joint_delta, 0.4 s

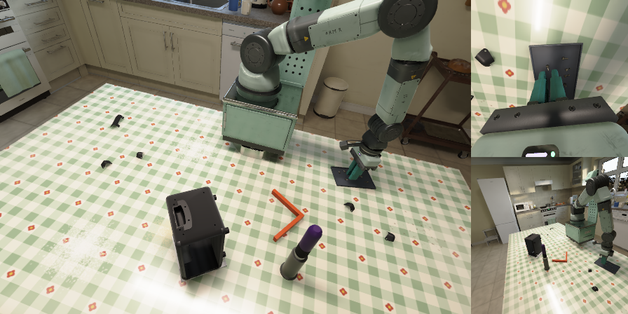R joints -70 55 11 114 -38 15 2, 74 385 34, 0 0 -100, -93 -37 0, 11. Camera 764 76 651, -70 -14 -70, -28 95 9

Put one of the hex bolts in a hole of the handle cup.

R498500484518493476503500
